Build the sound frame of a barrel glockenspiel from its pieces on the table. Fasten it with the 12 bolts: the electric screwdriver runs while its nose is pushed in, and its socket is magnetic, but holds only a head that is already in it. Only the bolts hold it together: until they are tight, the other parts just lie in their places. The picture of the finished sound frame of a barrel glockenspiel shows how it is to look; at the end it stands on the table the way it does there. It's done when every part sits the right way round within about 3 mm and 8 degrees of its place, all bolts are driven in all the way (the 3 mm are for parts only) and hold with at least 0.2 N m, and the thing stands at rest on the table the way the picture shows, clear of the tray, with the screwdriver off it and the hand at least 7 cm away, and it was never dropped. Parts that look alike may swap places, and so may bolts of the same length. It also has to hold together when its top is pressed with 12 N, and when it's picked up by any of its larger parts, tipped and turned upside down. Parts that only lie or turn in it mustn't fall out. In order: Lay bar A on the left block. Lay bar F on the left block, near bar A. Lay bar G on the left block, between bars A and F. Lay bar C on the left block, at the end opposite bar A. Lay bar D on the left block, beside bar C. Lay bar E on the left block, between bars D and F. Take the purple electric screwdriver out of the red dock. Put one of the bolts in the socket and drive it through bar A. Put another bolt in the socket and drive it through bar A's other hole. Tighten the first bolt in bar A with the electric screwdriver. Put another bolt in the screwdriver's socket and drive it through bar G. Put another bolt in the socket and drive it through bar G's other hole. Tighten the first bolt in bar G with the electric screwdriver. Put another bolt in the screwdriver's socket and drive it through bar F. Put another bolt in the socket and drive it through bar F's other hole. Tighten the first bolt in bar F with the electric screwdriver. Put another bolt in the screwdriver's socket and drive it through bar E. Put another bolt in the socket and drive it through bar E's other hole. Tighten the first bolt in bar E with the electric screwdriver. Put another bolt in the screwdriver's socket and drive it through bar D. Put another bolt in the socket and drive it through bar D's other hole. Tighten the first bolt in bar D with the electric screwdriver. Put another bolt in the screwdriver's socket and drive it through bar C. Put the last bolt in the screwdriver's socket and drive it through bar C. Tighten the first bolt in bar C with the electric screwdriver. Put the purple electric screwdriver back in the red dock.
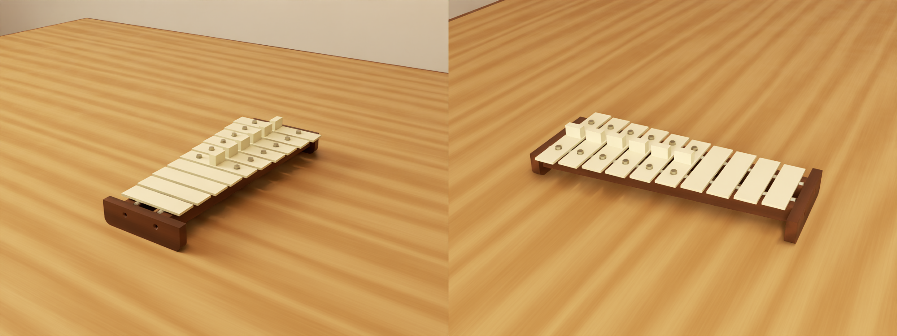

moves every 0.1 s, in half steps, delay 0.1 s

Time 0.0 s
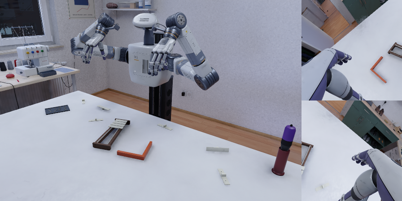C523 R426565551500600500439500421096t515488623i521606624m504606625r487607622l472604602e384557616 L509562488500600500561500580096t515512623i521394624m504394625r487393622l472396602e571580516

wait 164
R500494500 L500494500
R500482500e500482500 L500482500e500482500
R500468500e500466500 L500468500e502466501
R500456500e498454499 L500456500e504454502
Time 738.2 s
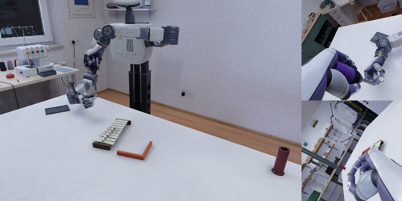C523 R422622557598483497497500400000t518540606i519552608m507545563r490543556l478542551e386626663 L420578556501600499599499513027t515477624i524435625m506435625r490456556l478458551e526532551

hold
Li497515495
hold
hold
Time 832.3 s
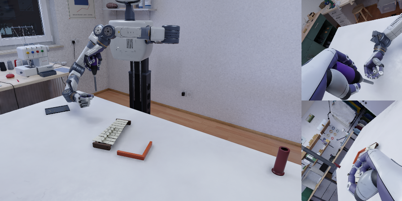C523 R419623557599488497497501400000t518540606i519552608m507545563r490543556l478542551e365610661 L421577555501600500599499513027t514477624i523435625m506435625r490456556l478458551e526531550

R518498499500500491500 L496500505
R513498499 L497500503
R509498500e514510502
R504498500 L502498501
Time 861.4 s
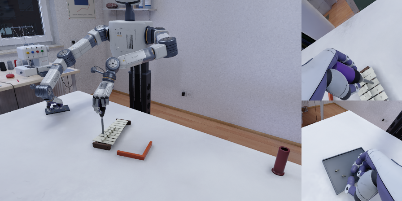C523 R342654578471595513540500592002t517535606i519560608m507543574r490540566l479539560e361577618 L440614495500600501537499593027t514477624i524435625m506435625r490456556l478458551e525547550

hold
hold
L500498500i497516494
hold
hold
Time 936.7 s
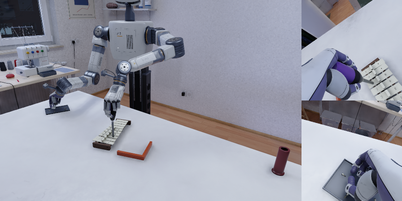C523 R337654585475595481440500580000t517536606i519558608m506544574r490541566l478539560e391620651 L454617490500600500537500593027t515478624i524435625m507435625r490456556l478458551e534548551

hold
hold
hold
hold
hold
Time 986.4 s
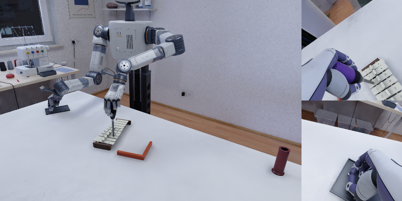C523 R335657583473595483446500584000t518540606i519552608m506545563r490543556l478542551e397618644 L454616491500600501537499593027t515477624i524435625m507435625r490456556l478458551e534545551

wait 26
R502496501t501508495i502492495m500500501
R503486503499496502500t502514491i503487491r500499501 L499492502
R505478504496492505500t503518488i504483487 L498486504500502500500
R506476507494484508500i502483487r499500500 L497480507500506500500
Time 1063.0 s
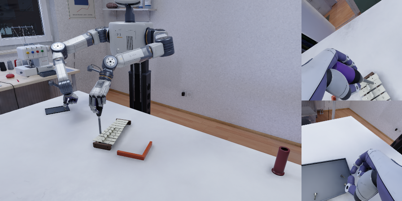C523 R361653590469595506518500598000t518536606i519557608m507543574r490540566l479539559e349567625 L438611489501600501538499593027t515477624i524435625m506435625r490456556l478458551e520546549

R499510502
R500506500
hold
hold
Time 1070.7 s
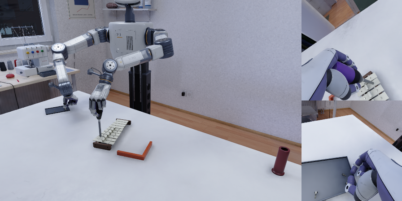C523 R361654590469595506518500598000t518536606i519557608m507543574r490540566l479539559e349568625 L438615489501600501538499593027t515477624i524435625m506435625r490456556l478458551e519548549

hold
L501498503
L501500503
L501502503
L500502500
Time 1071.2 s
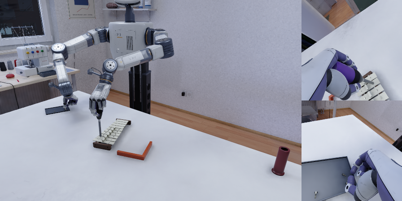C523 R361654590469595506518500598000t518536606i519557608m507543574r490540566l479539559e349568625 L438615489501600501538499593027t515477624i524435625m506435625r490456556l478458551e519549549

L500500500
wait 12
L500498500
hold
Lm499513495
hold
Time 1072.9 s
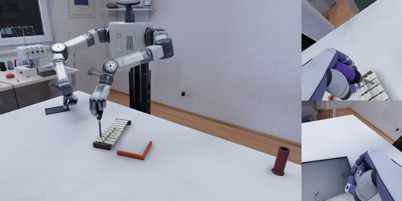C523 R361654590469595506518500598000t518536606i519557608m507543574r490540566l479539559e349568625 L438616489501600501538499593027t515477624i524435625m506435625r490456556l478458551e519549549

hold
hold
hold
hold
hold
hold
hold
L500500500
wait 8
L502500501
L504500502
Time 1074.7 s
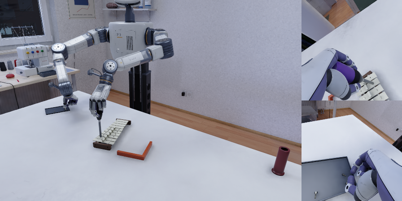C523 R361654590469595506518500598000t518536606i519557608m507543574r490540566l479539559e349568625 L438616489501600501538499593027t515477624i524435625m505436625r490456556l478458551e519549549

L505500504
L505500504i497517494
L505500504t502466487
L505500504
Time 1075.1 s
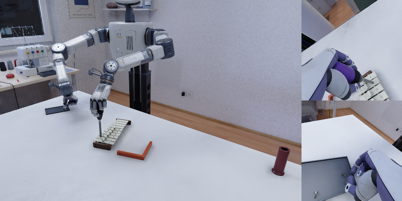C523 R361654590469595506518500598000t518536606i519557608m507543574r490540566l479539559e349568625 L439616490500600500538500593027t515477624i524435625m505435625r490456556l478458551e521549549

hold
L500500500
L495500496
L495500496
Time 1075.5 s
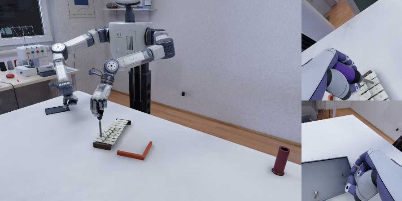C523 R361654590469595506518500598000t518536606i519557608m507543574r490540566l479539559e349568625 L438616489500600500538500593027t515477624i523435625m505435625r490456556l478458551e520549549

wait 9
Lt502466487
hold
L497500501
L493500501
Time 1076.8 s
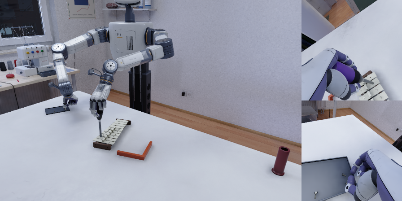C523 R361654590469595506518500598000t518536606i519557608m507543574r490540566l479539559e349568625 L438616489501600501538499593027t515477624i523435625m505435625r490456556l478458551e519549549

L493500501
L493500501t502466487
Lm501514494
hold
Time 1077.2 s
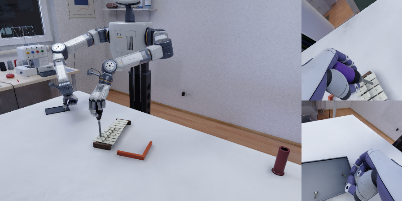C523 R361654590469595506518500598000t518536606i519557608m507543574r490540566l479539559e349568624 L437616489501600500538499593027t513477624i523435625m505435625r490456556l478458551e518549549

L502500501
L506500501i498516494m500513494
L507500499
hold
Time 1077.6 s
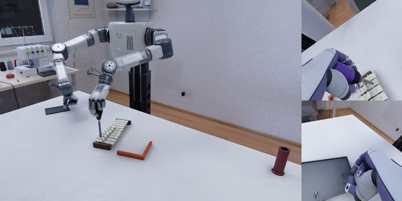C523 R361654590469595506518500598000t518536606i519557608m507543574r490540566l479539559e349568625 L438616489501600500538499593027t513477624i524436625m507435625r490456556l478458551e519549549

hold
Lt504465487
hold
hold
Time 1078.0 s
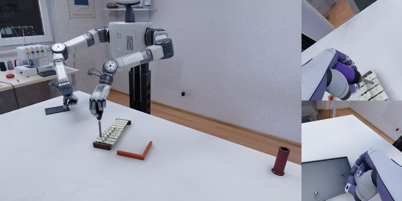C523 R361654590469595506518500598000t518536606i519557608m507543574r490540566l479539559e349568625 L438616489501600500538499593027t514477624i524436625m507435625r490456556l478458551e519549549

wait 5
Lt504465487
L500504500
L500506500
L500508500
L500510500t505465487
L500510500
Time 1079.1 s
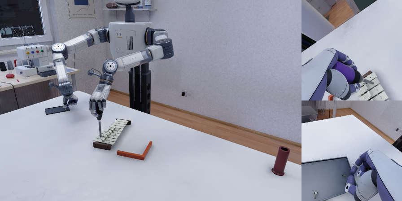C523 R361654590469595506518500598000t518536606i519557608m507543574r490540566l479539559e349568625 L438616489501600500538500593027t514477624i524436625m507435625r490456556l478458551e519550549

hold
Lm499513495
L499510502
hold
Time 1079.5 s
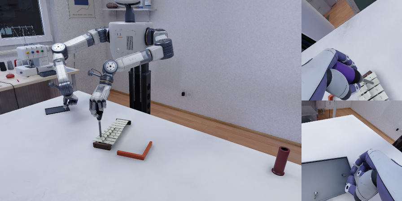C523 R361654590469595506518500598000t518536606i519557608m507543574r490540566l479539559e349568625 L438616489501600500538500593027t515477624i524436625m507435625r490456556l478458551e519550549

hold
L500508500
hold
hold
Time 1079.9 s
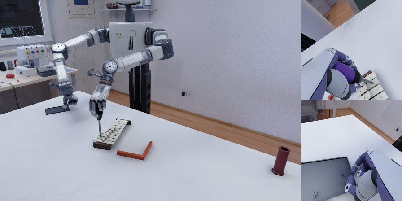C523 R361654590469595506518500598000t518536606i519557608m507543574r490540566l479539559e349568625 L438617489501600500538500593027t515477624i524436625m507435625r490456556l478458551e519550549

L500510500
hold
hold
hold
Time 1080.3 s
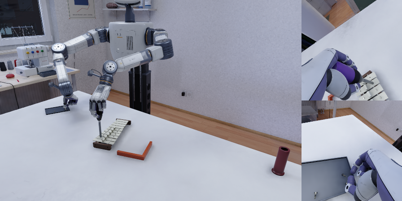C523 R361654590469595506518500598000t518536606i519557608m507543574r490540566l479539559e349568625 L438617489501600500538500593027t515477624i524436625m507435625r490456556l478458551e519550549

hold
L498508499
Lt505465487
L500508500
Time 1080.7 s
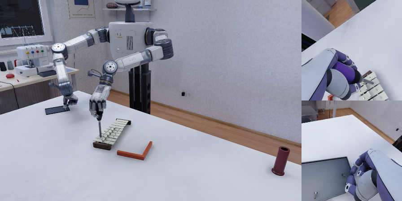C523 R361654590469595506518500598000t518536606i519557608m507543574r490540566l479539559e349568625 L438617489501600500538499593027t515477624i524436625m507435625r490456556l478458551e518550549

hold
hold
hold
L500504500m499513495
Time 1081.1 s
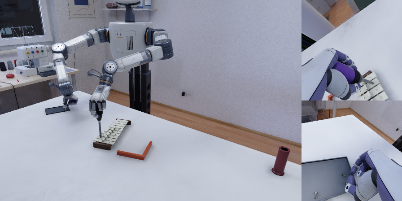C523 R361654590469595506518500598000t518536606i519557608m507543574r490540566l479539559e349568625 L438617489501600500538499593027t515477624i524436625m507435625r490456556l478458551e519550549

L500500500
hold
hold
L500502500
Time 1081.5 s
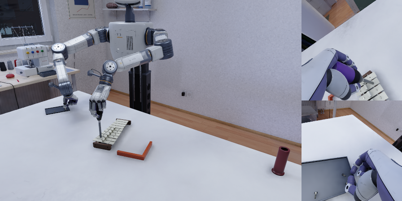C523 R361654590469595506518500598000t518536606i519557608m507543574r490540566l479539559e349568625 L438616489501600500538499593027t515477624i524435625m507435625r490456556l478458551e519550549

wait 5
L500502500500498500500
L500500500500494500500
L500498500500492500500
L500496500499492502500
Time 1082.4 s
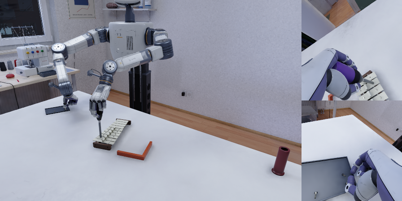C523 R361654590469595506518500598000t518536606i519557608m507543574r490540566l479539559e349568625 L438616489501600500535499594027t515477624i524435625m507435625r490456556l478458551e518550549

hold
L500496500500508500500
L500494500502512501500e504492500
L501494498502498501500
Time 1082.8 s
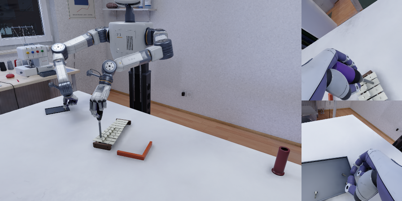C523 R361654590469595506518500598000t518536606i519557608m507543574r490540566l479539559e349568624 L438616489501600500536499593027t515477624i524435625m507435625r490456556l478458551e519549549

L500494500500490500500
L499494502499504502500
L499492502499512502500
L500492500500498500500
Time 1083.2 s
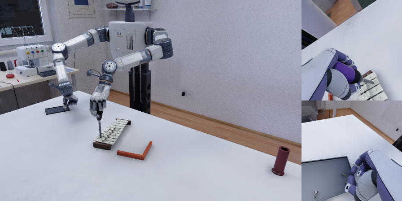C523 R361654590469595506518500598000t518536606i519557608m507543574r490540566l479539559e349567624 L438616489501600501537499593027t516477624i524435625m507435625r490456556l478458551e519549549

L497492501500490500500
L497494503500502500500
L499496502500512500500
L502496501500500500500t503465487
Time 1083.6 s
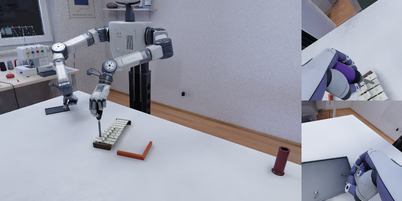C523 R361654590469595506518500598000t518536606i519557608m507543574r490540566l479539559e349567624 L438615489501600501537499593027t516477624i524435625m507435625r490456556l478458551e519549549

R502500501 L502496501500490500500
L499496502500498500500
L500496500500506500500
hold
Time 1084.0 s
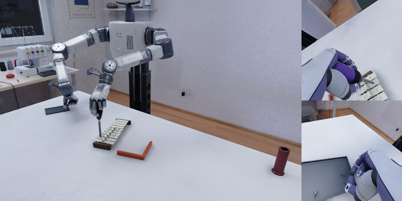C523 R361654590469595506518500598000t518536606i519557608m507543574r490540566l479539559e349567624 L438615489501600501536499593027t515477624i524435625m507435625r490456556l478458551e519549549

L502498501500502500500
hold
hold
hold
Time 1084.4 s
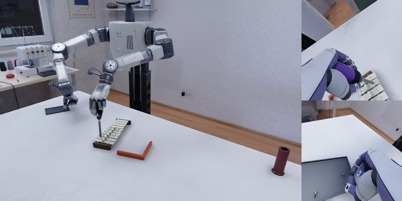C523 R361654590469595506518500598000t518536606i519557608m507543574r490540566l479539559e349567624 L438615489501600501538499593027t515477624i524435625m507435625r490456556l478458551e519549549

hold
hold
hold
hold
hold
hold
hold
hold
hold
hold
hold
hold
hold
hold
hold
Lt503465487
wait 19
Lt502465487
hold
hold
Lt503465487
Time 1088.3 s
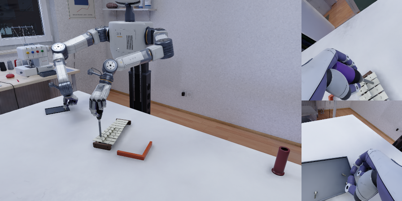C523 R361654590469595506518500598000t518536606i519557608m507543574r490540566l479539559e349567624 L438615489501600501538499593027t515477624i524435625m507435625r490456556l478458551e519549549

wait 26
Lt504465487
hold
hold
hold
hold
hold
hold
hold
hold
hold
hold
hold
Li497516495
hold
R497500501
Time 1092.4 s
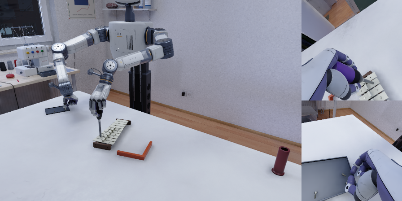C523 R361654590469595506518500598000t518536606i519557608m507543574r490540566l479539559e349567624 L438615489501600501538499593027t515477624i524435625m507435625r490456556l478458551e519549549

R495500502i500501500 Lt503465487m499514494
R489504504
R487506505t500499500
R488510503i500501500
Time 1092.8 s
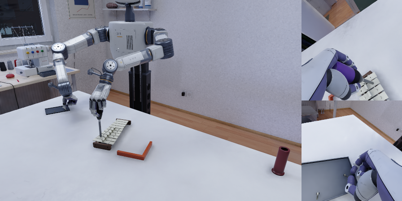C523 R359655591469595506518500598000t518536606i519558608m507543574r490540566l479539559e349568625 L438615489501600501538499593027t515477624i523435625m506435625r490456556l478458551e519549549

R490512502
R495512502
R499510502
R500508500
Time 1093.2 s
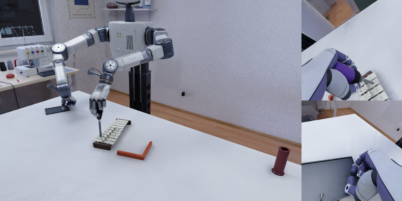C523 R358658591469595506518500598000t518536606i519559608m507543574r490540566l479539559e349569625 L438615489501600501538499593027t515477624i523435625m506435625r490456556l478458551e519549549

R500506500
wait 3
Ri499500500
hold
Ri499500501
Lt502465487
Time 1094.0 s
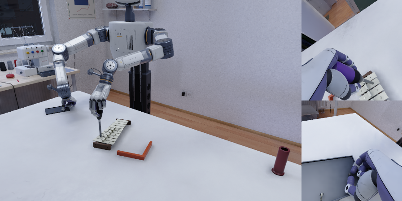C523 R357658591469595506518500598000t518535606i518558608m507543574r490540566l479539559e350569625 L438615489501600501538499593027t515477624i523435625m506435625r490456556l478458551e519549549

hold
hold
Ri500501500
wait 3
R499502502
Ri499501500
Rt499504500i500495500
hold
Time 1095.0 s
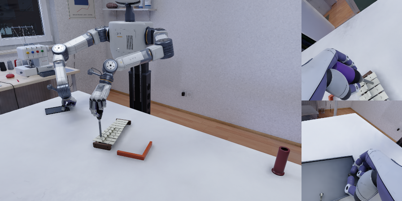C523 R357658591469595506518500598000t518535606i518558608m507543574r490540566l479539559e350569625 L438615489501600501538499593027t514477624i523435625m506435625r490456556l478458551e519549549

hold
R500502500i500496500
Rt500503501i500497500
hold
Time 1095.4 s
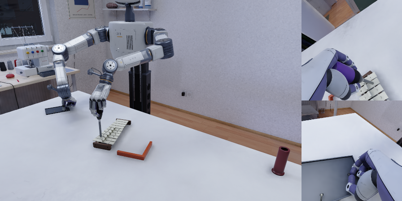C523 R357659591469595506518500598000t517539606i519553608m507543574r490540566l479539559e350570625 L438615489501600501538499593027t514477624i523435625m506435625r490456556l478458551e519549549

Rt500501500i500499500
Rt501501498i501497498m500500499r500500499
Rm500500497r500500497l500500498
R500502500t501502499i501496498
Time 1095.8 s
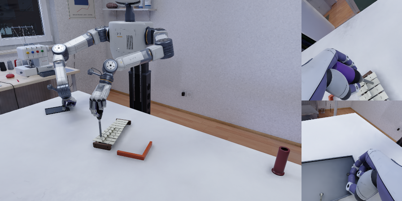C523 R358659591469595506518500598000t518540606i519552608m507543574r490540565l479539559e350570625 L438615489501600501538499593027t514477624i523435625m506435625r490456556l478458551e519549549

Rt500503499i500497499m500500497r500500497l501500497
Rm500500497r500501498
Rr500501498l500501498
Rm500501498e501558538
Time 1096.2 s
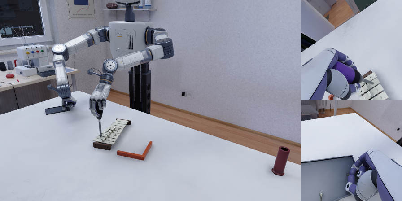C523 R358659591469595506518500598000t518539606i519552608m507543570r490541562l479539556e350570625 L438615489501600501538499593027t514477624i523435625m506435625r490456556l478458551e519549549

hold
hold
hold
R499500502
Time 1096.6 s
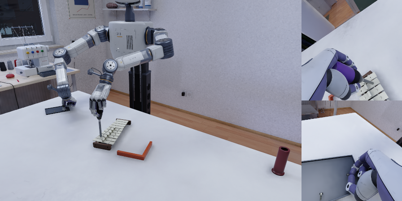C523 R358658591469595506518500598000t517539606i519552608m507544568r490541561l478540555e350577630 L438615489501600501538499593027t514477624i523435625m506435625r490456556l478458551e519549549

R499498502
R499496502
R499492502
hold
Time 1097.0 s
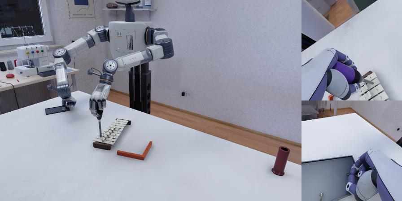C523 R358658591469595506518500598000t517539607i519552608m507544568r490541561l478540555e349576630 L438615489501600501538499593027t514477624i523435625m506435625r490456556l478458551e519549549

hold
hold
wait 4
Rt500505497i501496497r500500499l501500499
Rt500507496i501494496m500500497r500501498l500500498
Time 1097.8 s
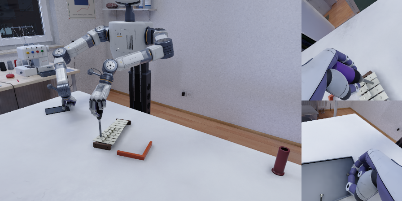C523 R357657591469595506518500598000t517539607i519552608m507544568r490541561l478540555e349576630 L438615489501600501538499593027t514477624i523435625m506435625r490456556l478458551e519549549

Rr500501497l500501498 Li498516494
Rt501507496l500501498
Ri501494497m500500497r500501497l500501498
Rm500501498
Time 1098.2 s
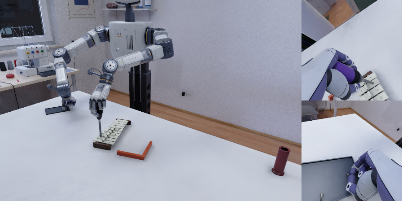C523 R358657591469595506518500598000t517539606i519552608m507544565r490542558l478541553e349576630 L438615489501600501538499593027t514477624i524435625m506435625r490456556l478458551e519549549

Rm500501498
Rl500500499
hold
hold
hold
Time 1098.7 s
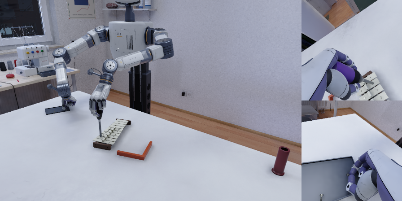C523 R357657591469595506518500598000t517539606i519552608m507545563r490543556l478542551e349576630 L438615489501600501538499593027t514477624i524435625m506435625r490456556l478458551e519549549

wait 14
Ri501495497
hold
hold
hold
hold
hold
R500504500
R500506500
R502504501
R502502501
hold
